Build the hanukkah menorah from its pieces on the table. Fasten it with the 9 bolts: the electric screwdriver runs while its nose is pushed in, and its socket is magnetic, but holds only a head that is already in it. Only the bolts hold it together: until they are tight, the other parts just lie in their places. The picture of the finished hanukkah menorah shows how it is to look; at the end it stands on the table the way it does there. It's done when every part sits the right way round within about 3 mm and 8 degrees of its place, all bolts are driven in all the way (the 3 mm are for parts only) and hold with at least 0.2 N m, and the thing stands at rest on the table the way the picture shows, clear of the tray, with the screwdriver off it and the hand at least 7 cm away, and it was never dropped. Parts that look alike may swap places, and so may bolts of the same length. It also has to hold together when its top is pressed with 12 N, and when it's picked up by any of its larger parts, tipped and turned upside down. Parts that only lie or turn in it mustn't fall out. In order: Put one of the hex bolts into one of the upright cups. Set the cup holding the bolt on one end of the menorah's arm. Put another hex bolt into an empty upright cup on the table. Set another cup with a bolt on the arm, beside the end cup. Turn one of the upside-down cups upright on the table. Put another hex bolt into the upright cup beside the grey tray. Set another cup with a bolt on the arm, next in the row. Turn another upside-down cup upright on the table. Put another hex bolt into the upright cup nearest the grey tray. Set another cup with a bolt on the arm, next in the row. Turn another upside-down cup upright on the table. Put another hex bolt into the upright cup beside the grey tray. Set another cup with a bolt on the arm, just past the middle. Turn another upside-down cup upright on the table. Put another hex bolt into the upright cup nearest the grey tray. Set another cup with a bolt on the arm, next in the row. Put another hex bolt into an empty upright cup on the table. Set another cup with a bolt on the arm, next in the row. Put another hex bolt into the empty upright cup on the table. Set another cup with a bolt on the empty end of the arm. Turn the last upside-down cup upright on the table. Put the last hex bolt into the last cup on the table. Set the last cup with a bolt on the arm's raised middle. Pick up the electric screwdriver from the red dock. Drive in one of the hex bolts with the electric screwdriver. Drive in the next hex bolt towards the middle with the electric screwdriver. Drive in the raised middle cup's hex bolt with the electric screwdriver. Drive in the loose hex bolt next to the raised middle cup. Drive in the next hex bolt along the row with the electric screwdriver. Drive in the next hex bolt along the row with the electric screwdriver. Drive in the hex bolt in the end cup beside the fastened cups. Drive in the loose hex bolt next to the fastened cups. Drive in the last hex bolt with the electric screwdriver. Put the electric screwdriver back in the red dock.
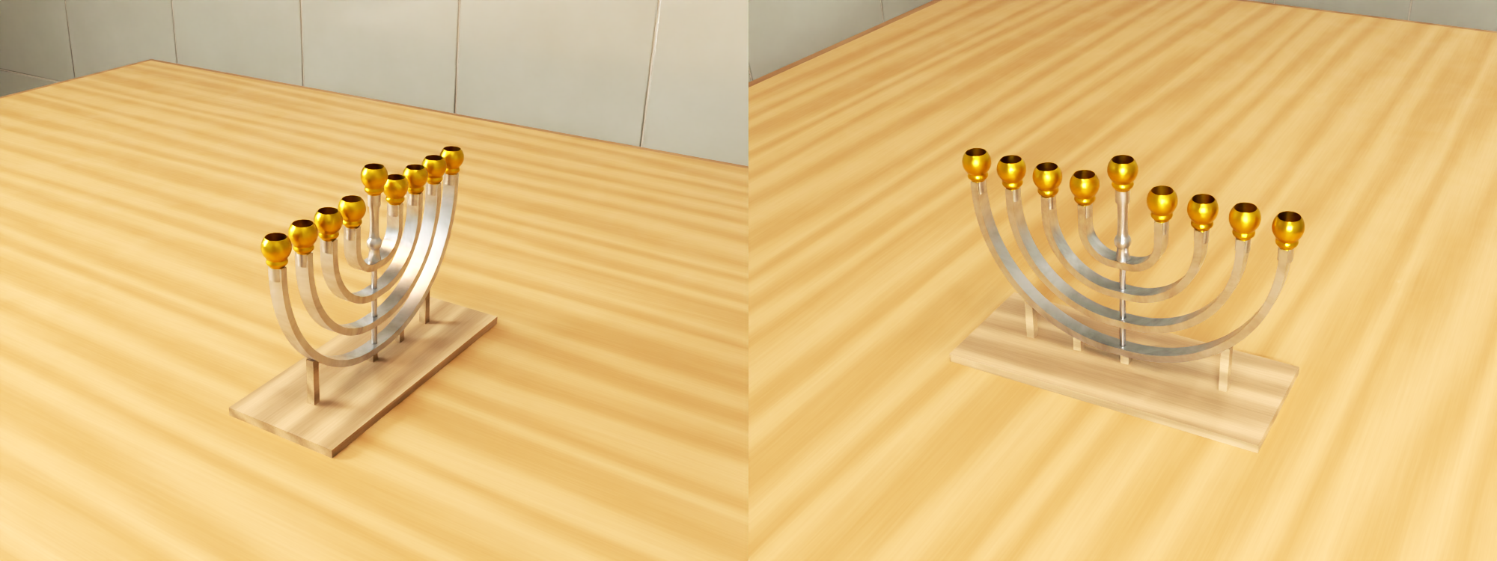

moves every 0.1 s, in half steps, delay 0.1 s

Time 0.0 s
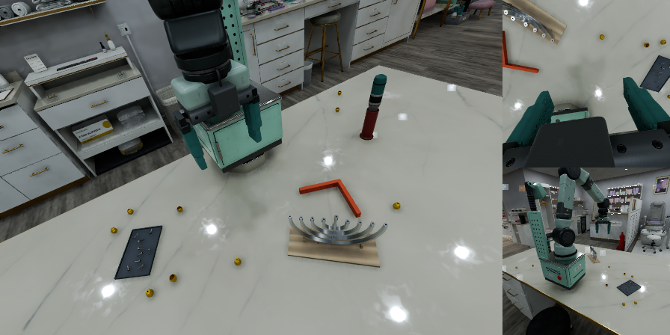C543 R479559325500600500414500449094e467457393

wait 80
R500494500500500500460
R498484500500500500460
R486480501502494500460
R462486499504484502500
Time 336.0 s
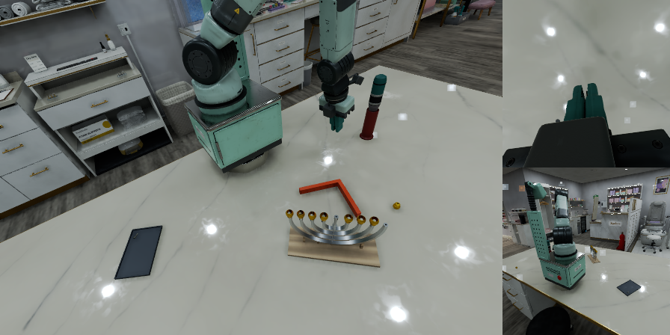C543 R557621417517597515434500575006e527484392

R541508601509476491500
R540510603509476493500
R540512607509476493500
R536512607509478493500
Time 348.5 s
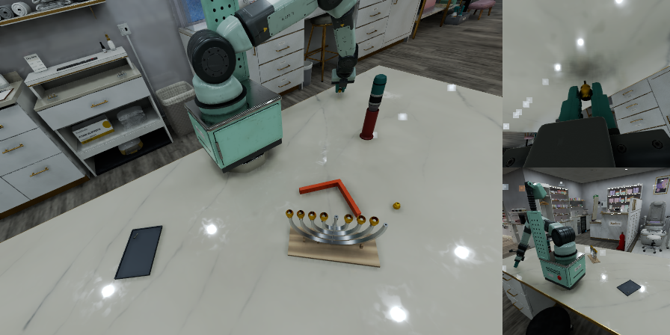C543 R588635514511585551402500520017e546522446

R500428500500500502500
R500406502
R500396502
R500388502
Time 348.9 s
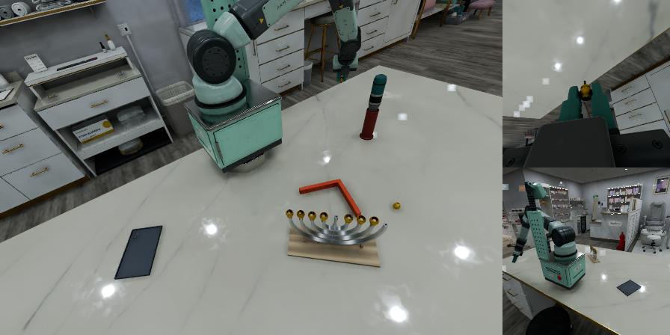C543 R588619514510585551402500520017e542511447

R500386498
R499390484500496500500
R497402460500492500500
R493418435500486500500e469440458
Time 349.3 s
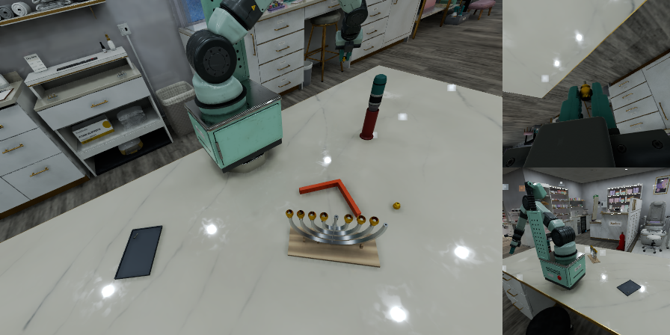C543 R588596511510585551402500519017e532495446

R488440415500480500500
R485458401500476500500
R484466396500476500500
R482468394500476502500
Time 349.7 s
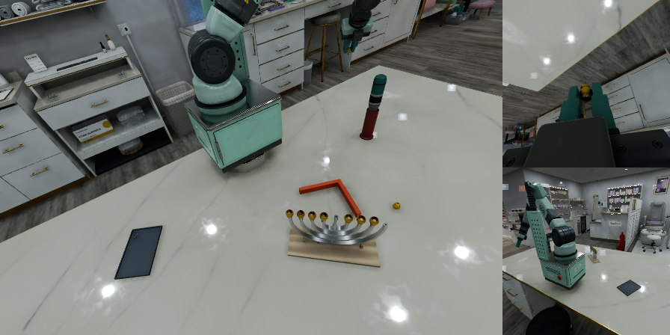C543 R585583490502585552400501503017e526482431

R480470396500474502500
R482472394500476500500
R482472394500476500500
R482476392498476502500
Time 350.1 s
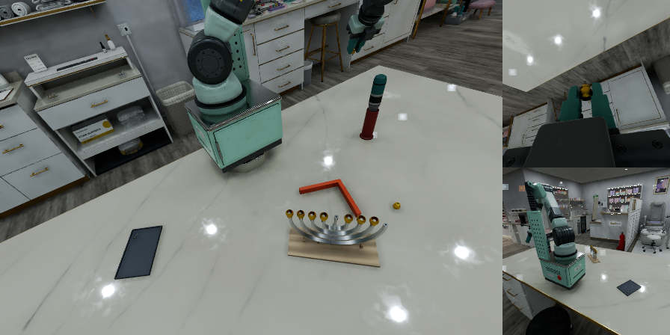C543 R581577471494585552401501487017e524478422

R482480394498474502500
R482482392500474500500
R482482390500476500500
R482486390500476502500
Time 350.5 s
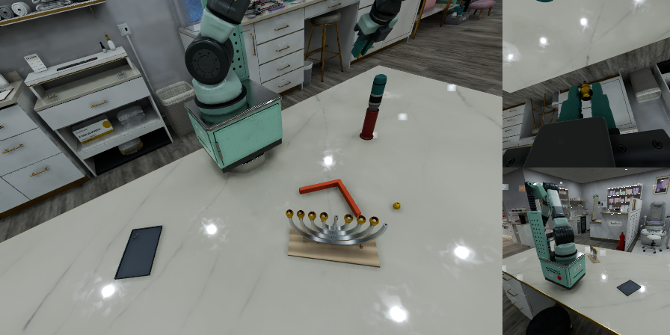C543 R576572445483585549405500468017e520474409

R484490391500474500500
R484492391500474500500
R484494393500476500500
R484496389498476502500
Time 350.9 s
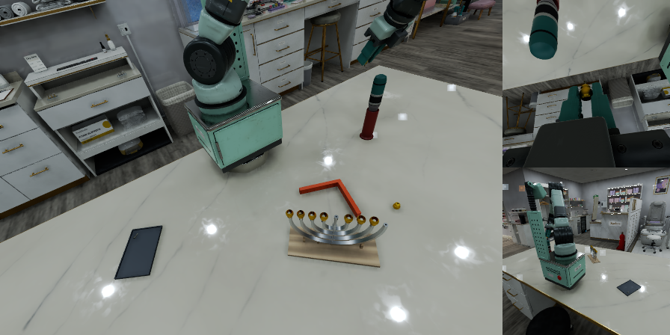C543 R573570425476585546412501453017e519475403

R486500389498474502500
R484502387500474500500
R482504388500474500500
R482506392500476500500
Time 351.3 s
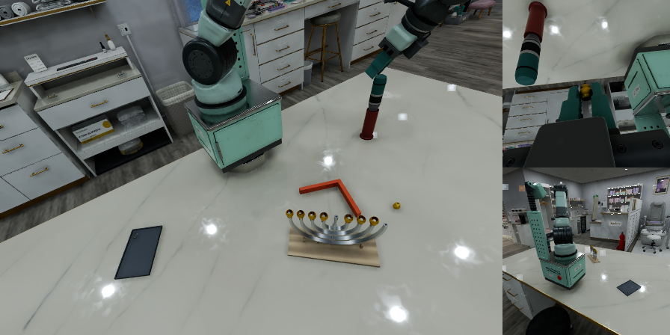C543 R570570401468585541422500437017e520477394

R484508395500476502500
R484512395500476502500
R484516395498476500500
R482520388498476500500
